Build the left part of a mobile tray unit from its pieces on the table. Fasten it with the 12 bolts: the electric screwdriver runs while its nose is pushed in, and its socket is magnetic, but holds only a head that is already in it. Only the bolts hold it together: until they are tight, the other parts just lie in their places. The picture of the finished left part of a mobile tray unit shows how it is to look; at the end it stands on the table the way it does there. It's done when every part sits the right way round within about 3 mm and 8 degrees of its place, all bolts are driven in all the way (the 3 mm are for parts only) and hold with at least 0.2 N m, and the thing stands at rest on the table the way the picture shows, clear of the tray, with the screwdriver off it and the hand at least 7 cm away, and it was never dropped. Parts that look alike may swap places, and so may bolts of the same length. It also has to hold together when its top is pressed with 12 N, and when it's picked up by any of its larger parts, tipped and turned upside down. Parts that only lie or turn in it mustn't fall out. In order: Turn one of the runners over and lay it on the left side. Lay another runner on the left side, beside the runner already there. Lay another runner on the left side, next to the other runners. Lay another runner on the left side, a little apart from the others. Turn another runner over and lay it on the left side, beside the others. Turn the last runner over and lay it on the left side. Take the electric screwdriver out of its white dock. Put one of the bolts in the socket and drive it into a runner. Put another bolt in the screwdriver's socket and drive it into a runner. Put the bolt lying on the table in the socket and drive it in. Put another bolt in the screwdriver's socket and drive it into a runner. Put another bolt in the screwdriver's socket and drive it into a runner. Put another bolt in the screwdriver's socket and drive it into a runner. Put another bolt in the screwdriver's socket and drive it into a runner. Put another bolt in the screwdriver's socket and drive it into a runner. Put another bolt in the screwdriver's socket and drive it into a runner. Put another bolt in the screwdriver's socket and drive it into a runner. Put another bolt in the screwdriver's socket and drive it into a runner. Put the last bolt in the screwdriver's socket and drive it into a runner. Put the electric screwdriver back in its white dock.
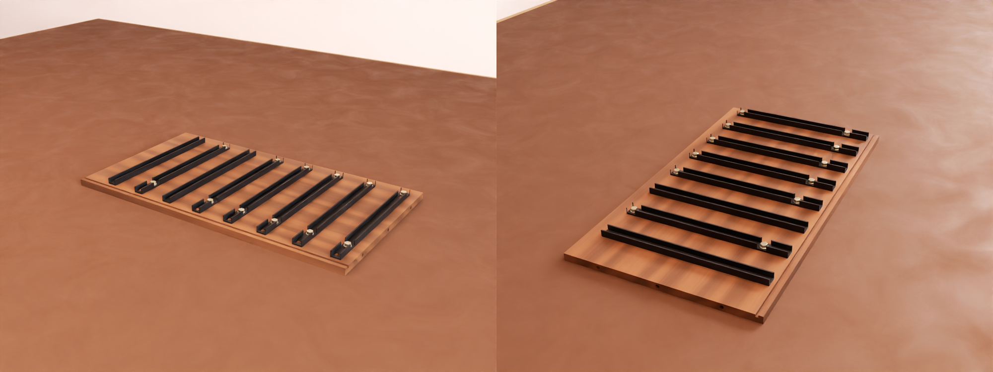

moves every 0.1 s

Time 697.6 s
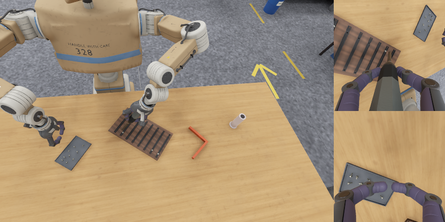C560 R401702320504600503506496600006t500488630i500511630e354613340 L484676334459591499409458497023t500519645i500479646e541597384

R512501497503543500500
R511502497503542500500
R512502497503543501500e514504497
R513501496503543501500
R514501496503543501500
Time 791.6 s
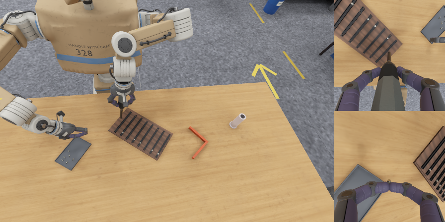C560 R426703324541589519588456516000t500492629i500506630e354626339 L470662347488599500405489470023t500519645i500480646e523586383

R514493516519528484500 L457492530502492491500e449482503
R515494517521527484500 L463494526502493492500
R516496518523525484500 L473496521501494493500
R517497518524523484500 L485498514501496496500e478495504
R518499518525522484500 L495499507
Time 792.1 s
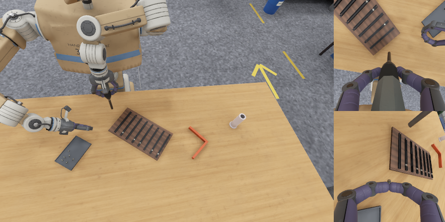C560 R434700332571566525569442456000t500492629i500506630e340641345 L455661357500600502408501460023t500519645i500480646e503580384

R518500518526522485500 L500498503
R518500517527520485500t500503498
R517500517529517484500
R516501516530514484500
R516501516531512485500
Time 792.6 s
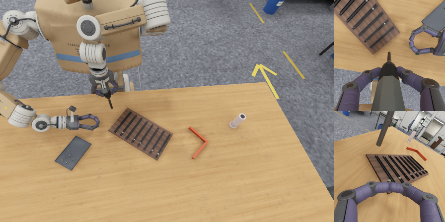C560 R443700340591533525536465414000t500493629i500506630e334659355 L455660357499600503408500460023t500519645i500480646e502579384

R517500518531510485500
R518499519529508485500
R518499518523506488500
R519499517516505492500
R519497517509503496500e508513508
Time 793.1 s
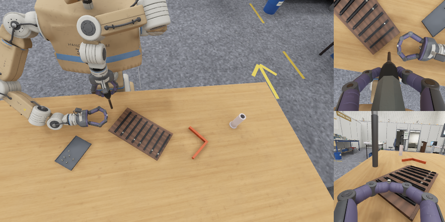C560 R452700349597505522522500402000t500493629i500506630e338674365 L455660357499600503408500460023t500519645i500480646e502579384

R517496517504501498500
R516495516
R512495512
R506496507
hold
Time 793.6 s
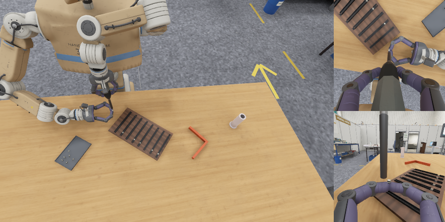C560 R457698355598504521521502402000t500493629i500506630e340677367 L455660357499600503408500460023t500519645i500480646e502579384

hold
hold
hold
Ri500495498
hold
hold
R501499501
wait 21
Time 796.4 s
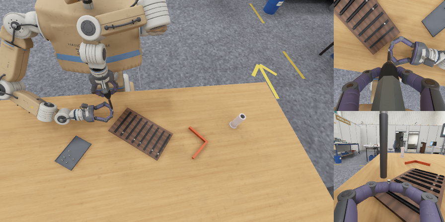C560 R457698355598504521521502402000t500492629i500506630e340677367 L455660357499600503408500460023t500519645i500480646e502579384

R500498502500501500500
R498497506500504500500
R497495509500505500500
R498496508
R500498503500501500500
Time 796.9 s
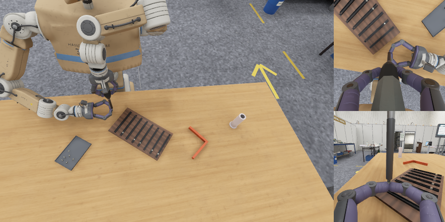C560 R456697357599504517517502401000t500492629i500506630e337678370 L455660357499600503408500460023t500519645i500480646e502579384

hold
hold
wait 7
R500497501
hold
R501497501
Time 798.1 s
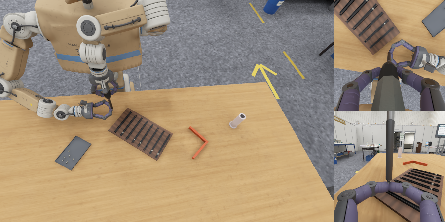C560 R456697357599504516516502401000t500492629i500506630e337678370 L455660357499600503408500460023t500519645i500480646e502579384

R501497501
R501496501
hold
hold
hold
hold
hold
Ri500495497
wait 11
R501497502
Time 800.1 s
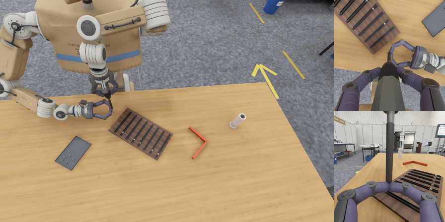C560 R456696357599504516516502401000t500492629i500506630e337678370 L455660357499600503408500460023t500519645i500480646e502579384

Rt500501500i500498499
Rt500499500i500501500
Rt500497500i500502500
Rt500495500i500505500
Rt500494500i500508500
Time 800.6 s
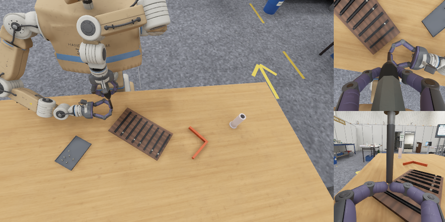C560 R456696357599504516516502401004t500488630i500509630e337678370 L455660357499600503408501460023t500519645i500480646e502579384

Rt500496500i500507500
hold
Ri500501500
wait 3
R500499501
R495500500 L504496499499498500500
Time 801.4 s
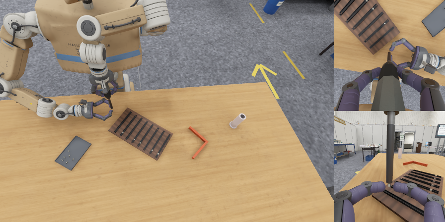C560 R456696357599504516516502401012t500485630i500514630e337678370 L455660357499600503408500460023t500519645i500480646e502579384

R486501499499500500500 L508493494499495500500
R481500497490499501500 L518496484500491500500
R481498496479497503500 L529503473500487500500
R484496495470495504500 L536510466500485500500
R485495495465494505500 L538512464500485500500
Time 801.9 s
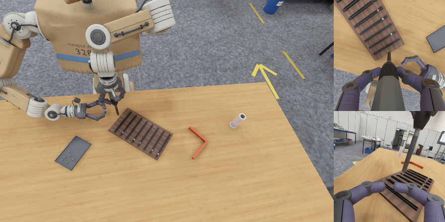C560 R448696355598510518520477405012t500485630i500514630e330672368 L466662347499600502417500445023t500519645i500480646e507581383

R484495495462493506500 L539511464499485500500
R483495496462493506500e486475490 L539510466499485500500
R483495496462492505500 L539510465499484499500
R483495495462491505500 L539509464499484499500
R483496495464489505500 L535508467499486499500
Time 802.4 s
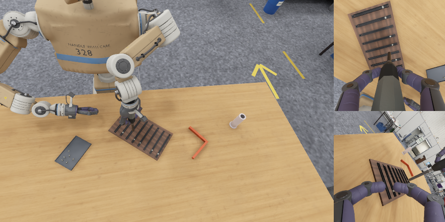C560 R439694351594529517534424444012t500485630i500514630e323660364 L487668328498600502435501424023t500519645i500480646e510589378

R483495496464486506500 L533510470499487500500
R483494496465484506500 L525510476499490500500
R483494495465484506500 L516509484498492499500
R484494495465484506500 L509509490498494499500
R484494496465483506500 L508511494499495500500
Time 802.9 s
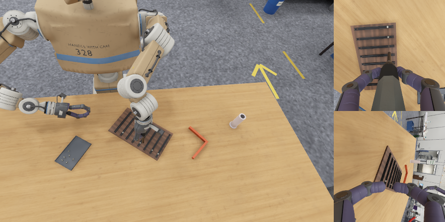C560 R429693348587547516546412511012t500485630i500514630e319650362 L499674317499600501450500413023t500519645i500480646e507598373

R485495495467481506500 L509511496500495500500
R485495495469479506500 L508510497500496500500
R485495495470478506500e501481492 L505507499499497500500
R484495496470476506500
R484496495470475506500
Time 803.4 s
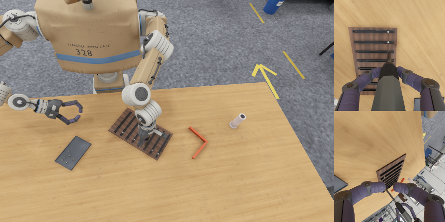C560 R421691345576563516535440572012t500485630i500514630e318641359 L502679314498600501455500410023t500519645i500480646e507602372

R485496495471475507500
R485497495472474507500
R485498495473473506500
R485499495474472506500
R485499495475471507500
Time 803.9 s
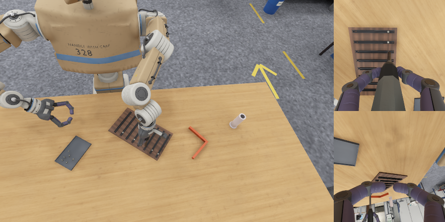C560 R412691341563576513495486599012t500485630i500514630e319634357 L502679314498600501455500411023t500519645i500480646e507602372

R485499496475471507500
R485500496476471507500
R483501495477469508500
R484502494479468508500
R484502494481468508500e508488493
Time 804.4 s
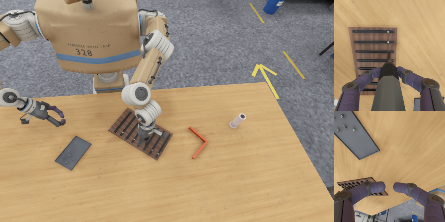C560 R402693337548587509444522580012t500485630i500514630e321629354 L502679314498600501455500411023t500519645i500480646e507602372

R484502494483466508500
R484502495484465508500e510486492
R484502496485465508500e509483493
R484500495484465509500e509478494
R484501496485466508500
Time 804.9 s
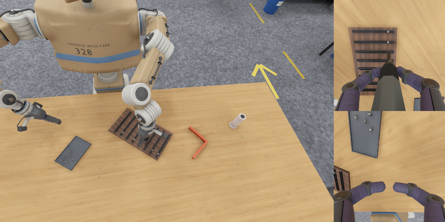C560 R393694333531595507407529523012t500485630i500514630e325620352 L502679314498600501455500411023t500519645i500480646e507602371

R484501496488464508500e509481496
R484501496491463509500e514478493
R485500495493464510500e517478493
R485500495493462510500 L501498502500500500500
R485502496494463509500e515487494
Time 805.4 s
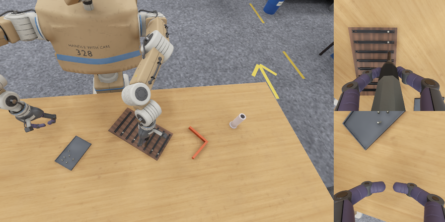C560 R384696330513599505411513457012t500485630i500514630e330611350 L502680315498600501455501411023t500519645i500480646e506603372

R487499495494465508500e515482495
R489500497495471507500
R492500498496478506500
R496499499498487504500
L501498503
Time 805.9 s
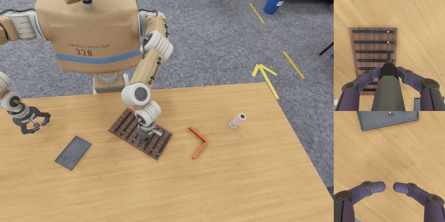C560 R379696327501600500439500420012t500485630i500514630e335605349 L502679314498600501455500411023t500519645i500480646e506603371

hold
hold
hold
hold
hold
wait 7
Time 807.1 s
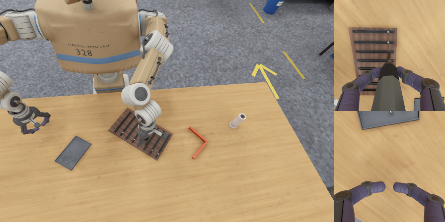C560 R379697327500600500440500420012t500485630i500514630e335605349 L502679314499600501455500411023t500519645i500480646e506602371

hold
hold
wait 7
L502500504
L503502505
L503503505
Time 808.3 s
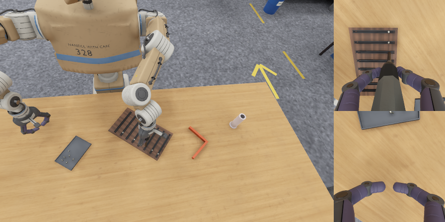C560 R379697327500600500440500420012t500485630i500514630e335605349 L502680315499600501455500411023t500519645i500480646e508602372

L503502504
hold
L501499503
L501499503
L501500503
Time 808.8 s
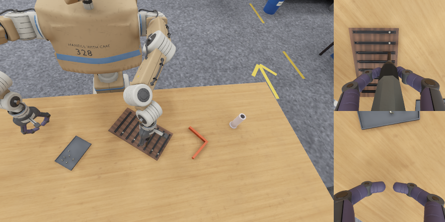C560 R379696327500600500440500420012t500485630i500514630e335605349 L503681315499600501455500411023t500519645i500480646e509603372

L501500503
L500501503
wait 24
L501500503
L501499503
L502497503
L501497503
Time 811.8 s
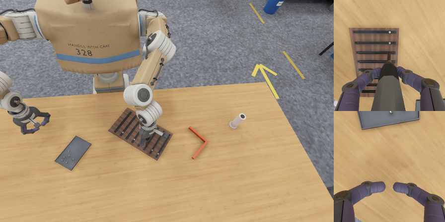C560 R379697327500600500440500420012t500485630i500514630e335605349 L503681315499600501455500411023t500519645i500480646e509603372

R500498501 L500497503
hold
L500499503
hold
hold
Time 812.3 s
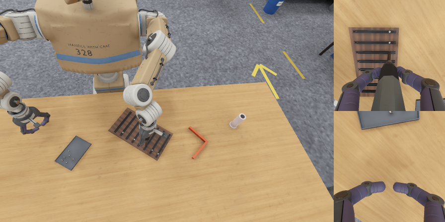C560 R379696327500600500440500420012t500485630i500514630e335605349 L502681315498600501455500411023t500519645i500480646e509602372

L501499503
L501500503
hold
hold
hold
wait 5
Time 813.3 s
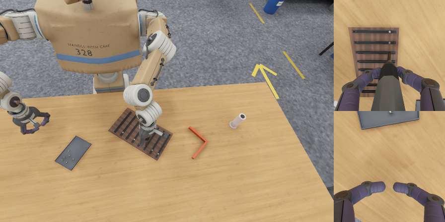C560 R379696327500600500440500420012t500485630i500514630e335605349 L502682315498600501455500411023t500519645i500480646e509603372

hold
hold
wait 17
L501497502
L501495502
L501495503
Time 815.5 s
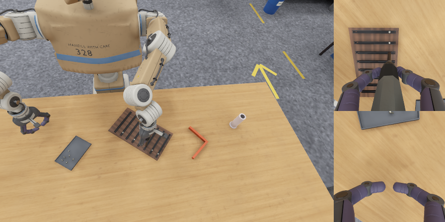C560 R379696327500600500440500420012t500485630i500514630e335605349 L503681315499600501455500411023t500519645i500480646e509603372

hold
hold
hold
L500500502
hold
L501500503
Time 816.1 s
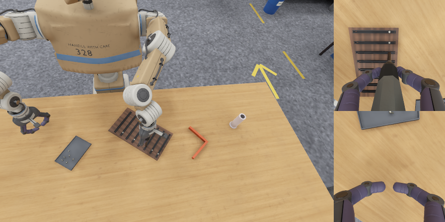C560 R379696327500600500440500420012t500485630i500514630e335605349 L502681315499600501455501411023t500519645i500480646e508603372

L501500503
hold
hold
hold
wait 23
L501500503
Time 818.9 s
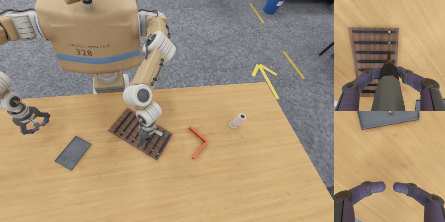C560 R379696327500600500440500420012t500485630i500514630e335605349 L502682315499600501455500411023t500519645i500480646e509603371

L501503503
L501505503
L501505503
L500508503
L500509503
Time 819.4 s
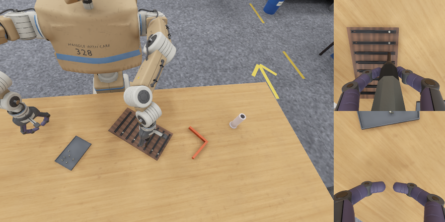C560 R379696327500600500440500420012t500485630i500514630e335605349 L502683315499600501455500410022t500519645i500480646e509604371

L501510503
L501512503
L501513503
L501514503
L501515503
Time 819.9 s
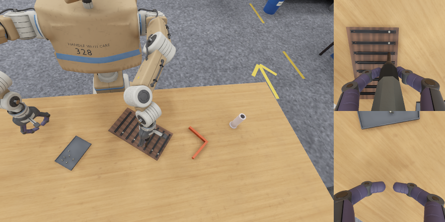C560 R379696327500600500440500420012t500485630i500514630e335606348 L502684315499600500456500410022t500518645i500480646e509604371

hold
L501515503
hold
L501515503
L501516503
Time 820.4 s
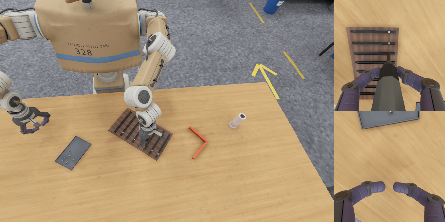C560 R379696327500600500440500420012t500485630i500514630e335606348 L502684315498600500456500410022t500518645i500480645e509605371

Li500534484
L501515503
hold
L501515503
hold
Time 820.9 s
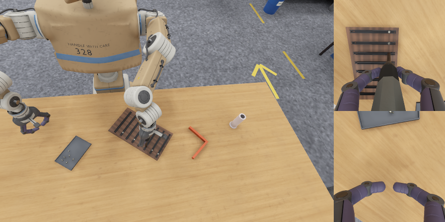C560 R379696327500600500440500420012t500485630i500514630e335606348 L502684315498600500456500410022t500518645i500480645e509605371

L501516503
hold
L501515503
hold
hold
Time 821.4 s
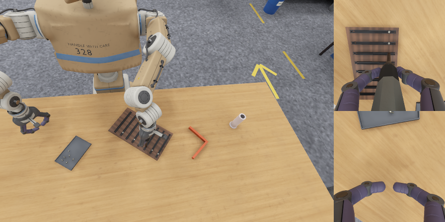C560 R379696327500600500440500420012t500485630i500514630e335606348 L502684315498600500456500410022t500518645i500480645e509605371

L501516503
hold
hold
hold
hold
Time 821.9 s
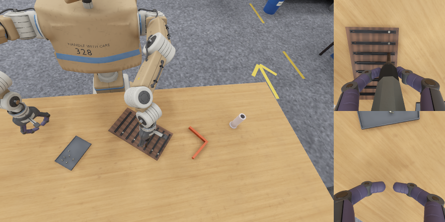C560 R379696327500600500440500420012t500485630i500514630e335606348 L502685315498600500456500410023t500518645i500479645e509605371

hold
hold
Le502502500
hold
hold
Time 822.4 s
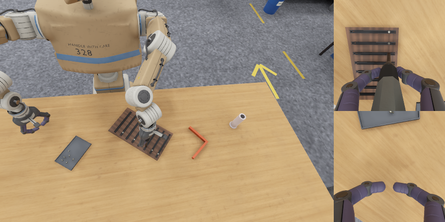C560 R379696327500600500440500420012t500485630i500514630e335606348 L502685315498600500456500410023t500518645i500479645e510603371

hold
hold
hold
hold
hold
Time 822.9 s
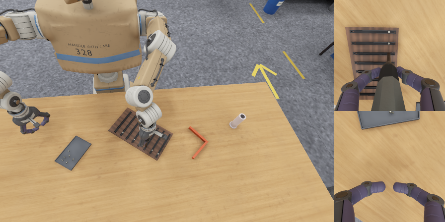C560 R379696327500600500440500420012t500485630i500514630e335606348 L502685315498600500456500410023t500518645i500479645e510603372

hold
hold
hold
hold
hold
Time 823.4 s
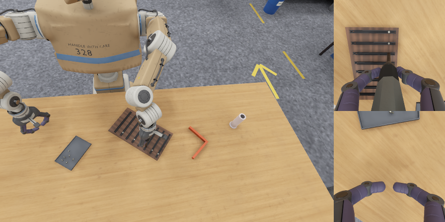C560 R379696327500600500440500420012t500485630i500514630e335606348 L502685315498600500456500410023t500518645i500479645e510603372

hold
hold
hold
hold
hold
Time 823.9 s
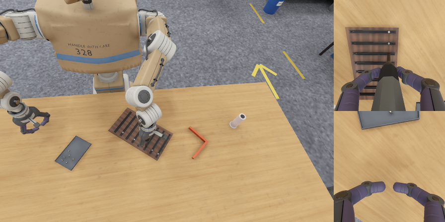C560 R379696327500600500440500420012t500485630i500514630e335606348 L502685315498600500456500410023t500518645i500479645e510603372

hold
hold
hold
hold
L501515504
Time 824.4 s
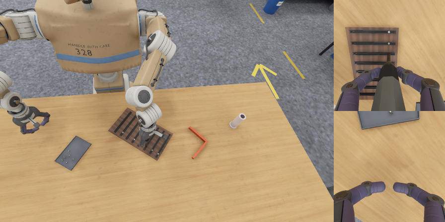C560 R379696327500600500440500420012t500485630i500514630e335606348 L502685315498600500456500410023t500518645i500479645e510603372

L501511504
L501507504
L501503504
L502500505499500501500e507502499
L505500510495500502500
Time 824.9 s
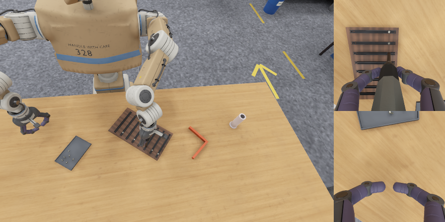C560 R379696326500600500440500420012t500485630i500514630e335606349 L503684315497600499455498410023t500519645i500480646e511602372

L508501515491500504500
L509502518489500506500
L508503518489500506500
L508504517489500506500i500533484
L508505516489501506500
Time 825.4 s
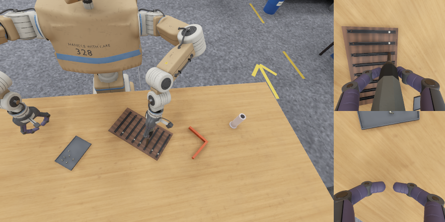C560 R379696327500600500440500420012t500485630i500514630e335605349 L506684323489597479457476413023t500519645i500480646e539600382

L510506516488501506500
L509506516488500506500
L508503514491500505500
L506497511493500504500
L505488508
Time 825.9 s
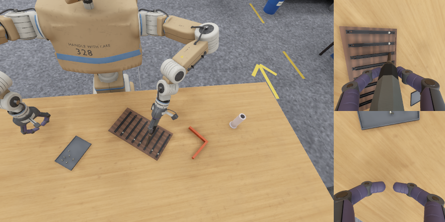C560 R379696327500600500440500420012t500485630i500514630e335605349 L509685329481590462459457419023t500519645i500480646e555604394

L503477506
L500473503
L499476501500500500500
L499485500
hold
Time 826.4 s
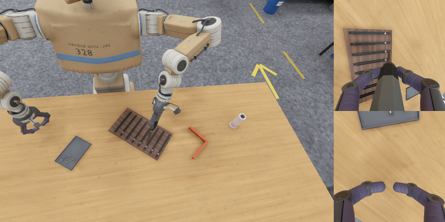C560 R379696327500600500440500420012t500485630i500514630e335605349 L510675329481590461459457420023t500519645i500480646e557599398

hold
hold
L499498502
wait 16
Li500534483
hold
hold
hold
hold
hold
hold
hold
hold
hold
hold
hold
hold
B500500505
B500501519
